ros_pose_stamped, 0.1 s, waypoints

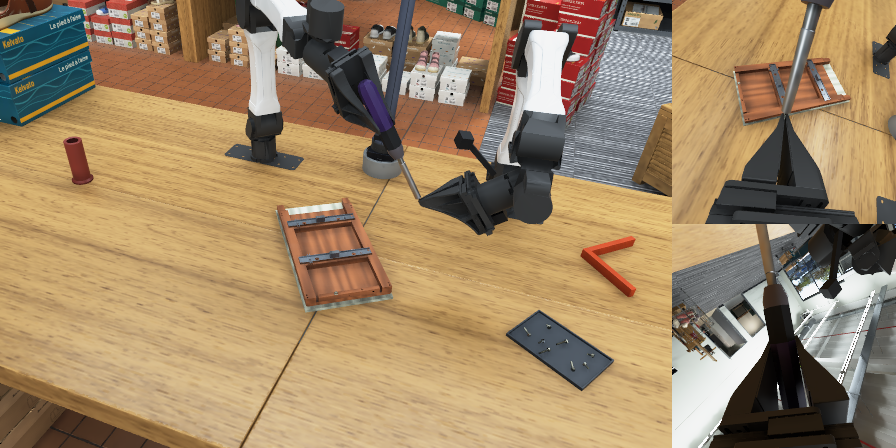R 383 86 314, 60 79 -13, -70 60 39, 27. L 368 172 175, 15 -81 -57, -98 -18 0, 1. Camera 1211 289 725, -77 -26 -59, -34 94 3
right_pose: {position: {x: 0.3826, y: 0.0858, z: 0.3140}, orientation: {x: -0.190, y: 0.728, z: 0.403, w: 0.520}}
right_gripper: {position: 0.0273}
left_pose: {position: {x: 0.3677, y: 0.1719, z: 0.1748}, orientation: {x: 0.682, y: -0.566, z: 0.356, w: 0.297}}
left_gripper: {position: 0.0015}

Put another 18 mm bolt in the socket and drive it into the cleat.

right_pose: {position: {x: 0.3826, y: 0.0862, z: 0.3137}, orientation: {x: -0.193, y: 0.727, z: 0.404, w: 0.520}}
right_gripper: {position: 0.0168}
left_pose: {position: {x: 0.3674, y: 0.1716, z: 0.1755}, orientation: {x: 0.679, y: -0.563, z: 0.362, w: 0.301}}
left_gripper: {position: 0.0145}
